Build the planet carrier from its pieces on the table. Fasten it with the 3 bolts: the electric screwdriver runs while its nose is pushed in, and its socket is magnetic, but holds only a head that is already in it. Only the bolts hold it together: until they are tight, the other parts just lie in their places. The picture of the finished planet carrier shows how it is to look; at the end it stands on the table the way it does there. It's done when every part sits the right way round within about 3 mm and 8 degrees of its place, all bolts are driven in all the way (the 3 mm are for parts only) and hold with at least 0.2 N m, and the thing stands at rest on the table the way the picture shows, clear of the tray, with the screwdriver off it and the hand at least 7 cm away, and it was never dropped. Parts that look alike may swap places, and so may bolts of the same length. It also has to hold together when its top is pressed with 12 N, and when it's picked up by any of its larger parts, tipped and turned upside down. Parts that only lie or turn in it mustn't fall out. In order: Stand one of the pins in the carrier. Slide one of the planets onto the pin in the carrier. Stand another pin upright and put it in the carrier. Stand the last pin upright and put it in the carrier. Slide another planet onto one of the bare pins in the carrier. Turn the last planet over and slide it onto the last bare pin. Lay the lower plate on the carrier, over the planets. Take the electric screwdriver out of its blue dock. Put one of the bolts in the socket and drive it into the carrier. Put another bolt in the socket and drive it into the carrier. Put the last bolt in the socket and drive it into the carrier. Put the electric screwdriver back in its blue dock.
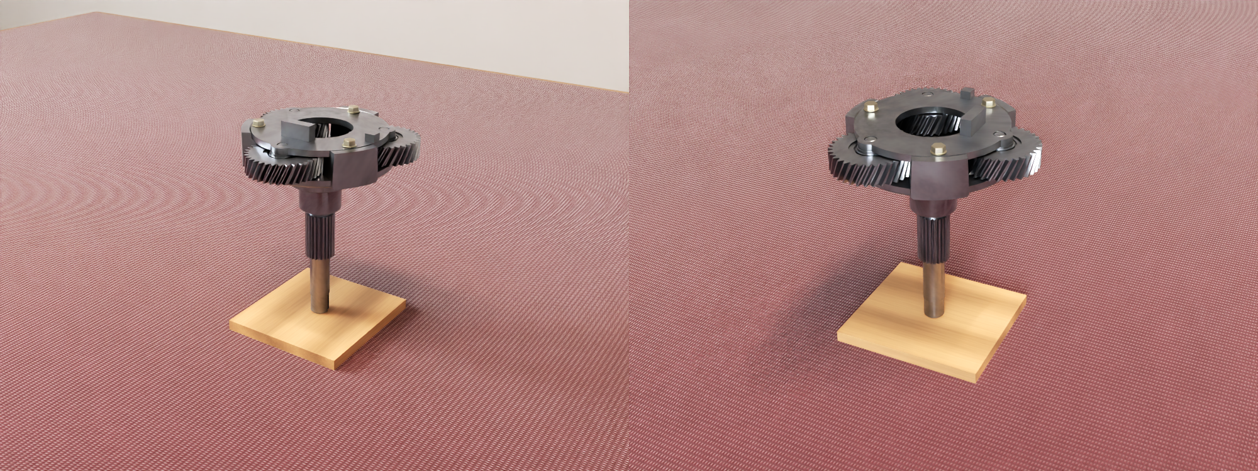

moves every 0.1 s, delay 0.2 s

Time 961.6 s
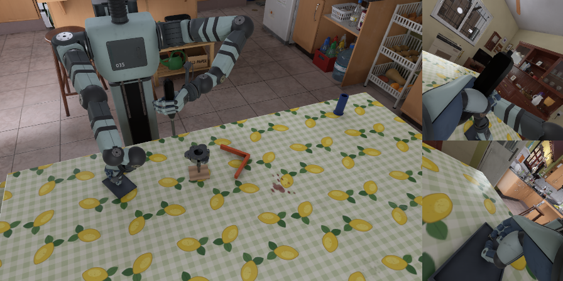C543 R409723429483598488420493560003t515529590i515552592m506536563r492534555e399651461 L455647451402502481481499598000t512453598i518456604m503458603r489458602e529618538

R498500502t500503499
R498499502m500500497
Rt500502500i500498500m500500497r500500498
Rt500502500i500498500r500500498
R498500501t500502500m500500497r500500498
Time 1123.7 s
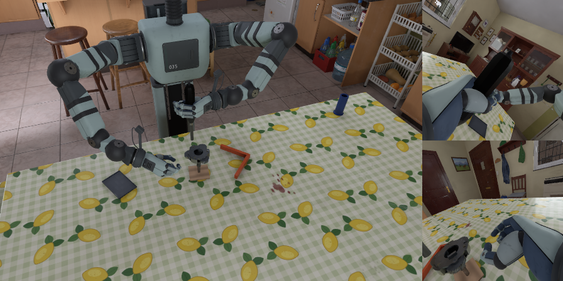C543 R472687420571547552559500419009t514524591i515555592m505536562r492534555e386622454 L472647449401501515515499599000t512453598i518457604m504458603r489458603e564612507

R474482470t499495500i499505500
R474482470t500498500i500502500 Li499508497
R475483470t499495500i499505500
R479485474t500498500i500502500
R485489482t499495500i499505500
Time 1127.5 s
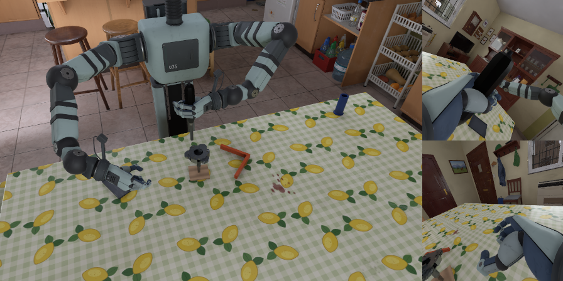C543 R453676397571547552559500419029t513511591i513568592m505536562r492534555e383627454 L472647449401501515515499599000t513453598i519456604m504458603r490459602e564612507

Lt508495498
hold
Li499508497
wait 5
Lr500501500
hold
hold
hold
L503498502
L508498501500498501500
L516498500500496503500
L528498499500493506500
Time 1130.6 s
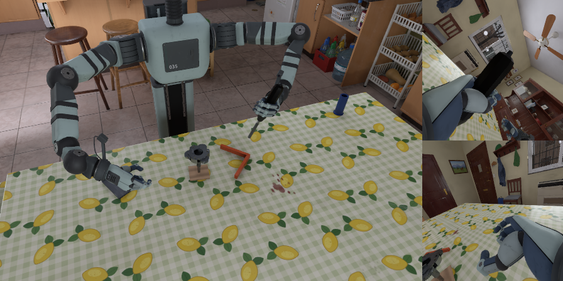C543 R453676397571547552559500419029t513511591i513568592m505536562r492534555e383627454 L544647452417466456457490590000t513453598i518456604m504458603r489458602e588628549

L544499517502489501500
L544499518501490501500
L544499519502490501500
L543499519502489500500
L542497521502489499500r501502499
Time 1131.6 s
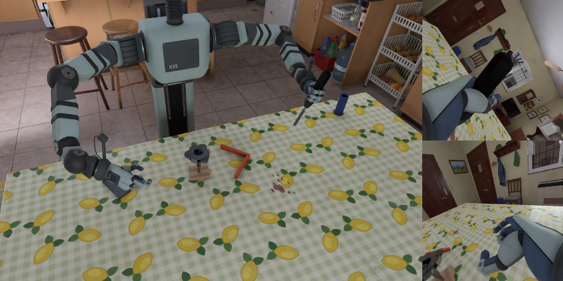C543 R453675397571547552559500419029t513511591i513568592m505536562r492534555e383627454 L592647473441468426426484566000t513452598i518456604m504458603r490459602e579649591

L536497527503491497500
L536496529503491496500r500502499
L535496530503491496500
L535497531503491497500
L535497532503490496500
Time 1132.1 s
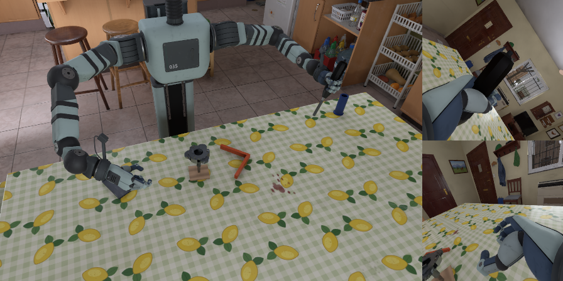C543 R453675397571547552559500419029t513511591i513568592m505536562r492534555e384627454 L612647487453474415415485551000t513452598i518456604m504458603r490459602e573652600

L534497533503491495500
L533498534504491495500
L533498534504491494500
L533498535505491494500
L531498535505492494500
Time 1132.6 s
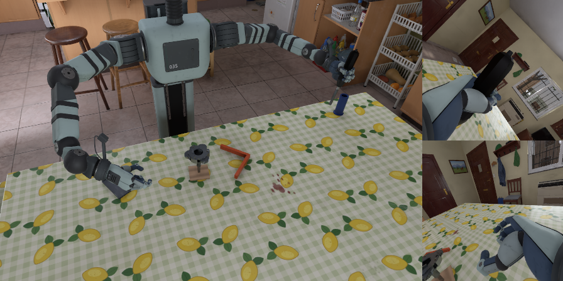C543 R454675397571547552559500419029t513511591i513568592m505536562r492534555e384627454 L631647505467483407407489535000t513452598i518456604m504458603r490459602e569651605

L530498536505492493500
L530498536505492492500
L528499535506493493500
L524502531505494494500
L517507522504495495500
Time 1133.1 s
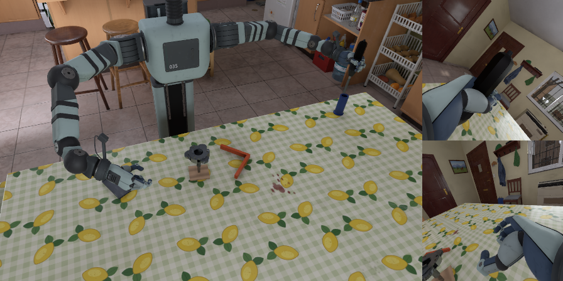C543 R454675397571547552559500419029t513511591i513568592m505536562r492534555e384628454 L649647524480495402402498520000t513452598i518456604m504458603r490459602e569647607

L510512514503497496500
L504516506
L500517502
L498512501
L498507502501499500500
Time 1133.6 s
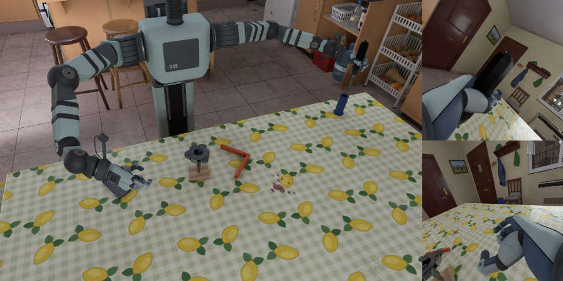C543 R454675397571547552559500419029t513511591i513568592m505536562r492534555e384628454 L655655531484500401401502516000t513452598i518456604m504458603r490459602e570649605

L498502501
hold
hold
Lr500501500
hold
Lt509492496i498511495m500501499
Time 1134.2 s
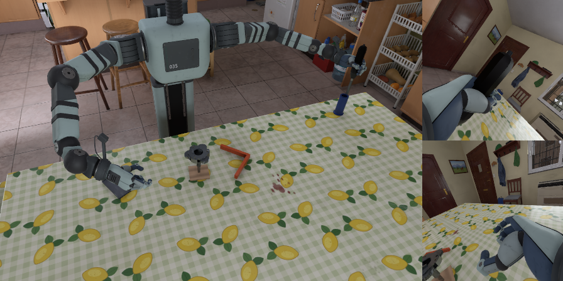C543 R454675397571547552559500419029t513511591i513568592m505536562r492534555e384628454 L654658531485500401401502515000t513452598i518456604m504458603r489459602e569650605

L498499501t509483489i498516491m500505497r501503499
L498500501t510482488i498517491
L498502500t510482488
L498503500
L499503500
L499503501
L498503501
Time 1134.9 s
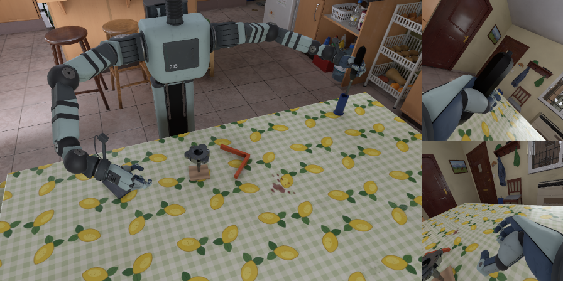C543 R454675397571547552559500419029t513511591i513568592m505536562r492534555e384628454 L654659531485500401401502515000t512452597i518458603m503459602r490460602e569650605

L499498501
Lt511482488
hold
L498498500
hold
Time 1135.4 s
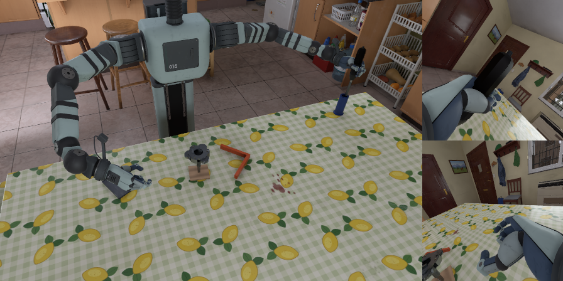C543 R454676397571547552559500419029t513511591i513568592m505536562r492534555e384628454 L655660531485501401401502515000t512451597i518458603m503458602r490460602e570650605

L498498501
hold
hold
L498498502
L498499505
L497499504t512482487
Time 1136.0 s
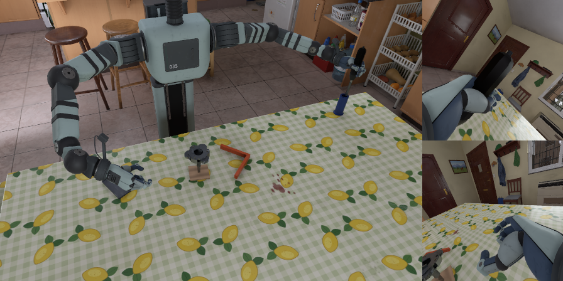C543 R454675397571547552559500419029t513511591i513568592m505536562r492534555e384628454 L654660531485500401401502515000t512451597i518458603m503458602r490460602e569650605

L495499501
L495499498
L496499497
L498499496
L501498495
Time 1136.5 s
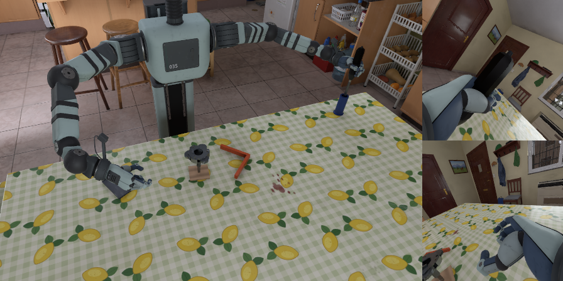C543 R453675397571547552559500419029t513511591i513568592m505536562r492534555e384628454 L653660531485501401401502515000t512451597i518458603m503458602r490460602e569650606

L503498497
L504498499
L504499502
L503499504
L502500506r500501500
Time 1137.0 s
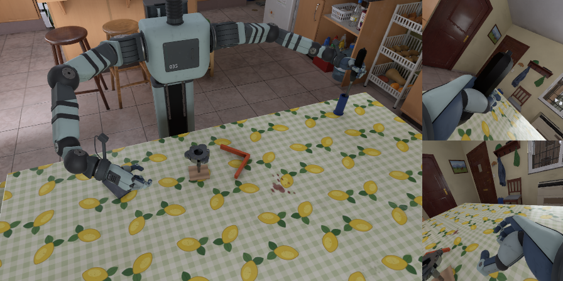C543 R454675397571547552559500419029t513511591i513568592m505536562r492534555e384628454 L655660530485500401401502515000t512451597i518458603m503458602r490460602e570651604

L500499507
L496499507t513482487
L494499506r500500499
L492500503
L491500499r500502499
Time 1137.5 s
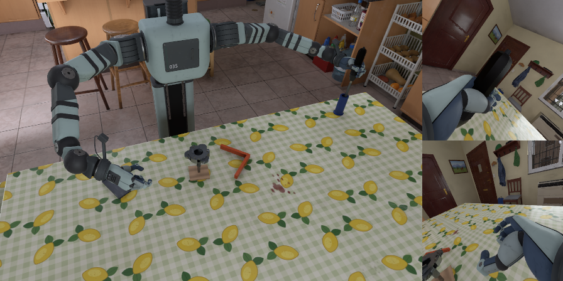C543 R454675397571547552559500419029t513511591i513568592m505536562r492534555e384628454 L655661532485500401401502515000t512451597i518458603m503459602r490459602e569651605

L492500496
L495499494
L498500493
L501500493
L505500495
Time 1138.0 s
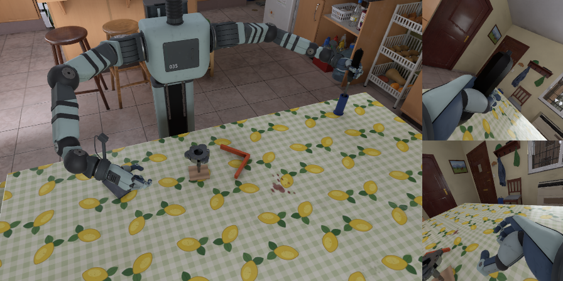C543 R454675397571547552559500419029t513511591i513568592m505536562r492534555e384628454 L652662530485500401401502515000t512451597i518458603m503459602r490460602e568651606

L507499498
L507499502
L505499506
L502499508r501500500
L499500509r500499500
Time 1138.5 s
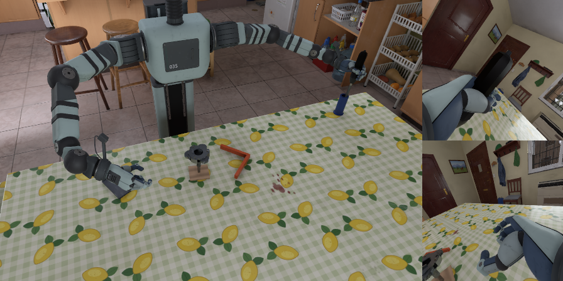C543 R454675397571547552559500419029t513511591i513568592m505536562r492534555e384628454 L656663530485500401401501515000t512451597i518458603m503459602r490461601e571652603

L496500505
L493500499r500502499
L493499497
hold
hold
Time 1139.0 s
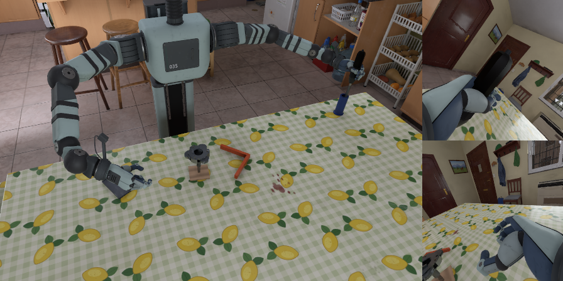C543 R454675397571547552559500419029t513511591i513568592m505536562r492534555e384628454 L655664531485500401401502515000t512451597i518458603m503459602r490460601e570652604

hold
Le506486497
hold
hold
L498499501500500500500
L498501501r500501500
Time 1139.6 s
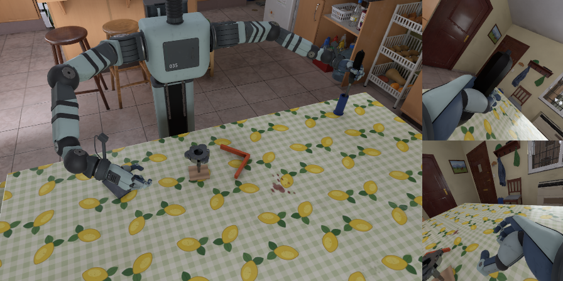C543 R454675397571547552559500419029t513511591i513568592m505536562r492534555e384627454 L654664531485500401401502515000t512451597i518458603m503459602r490460601e571649604

L499502500
L499503500
L498503501
L499504501
L499504501
